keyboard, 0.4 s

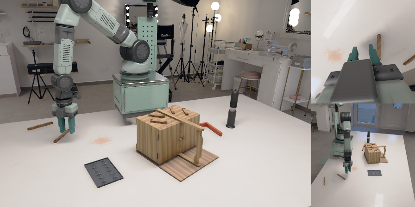R -383 486 934, -1 100 -1, -98 0 18, 35. Camera 549, 1 35 94, 100 -2 0

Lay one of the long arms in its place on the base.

> a15 w32
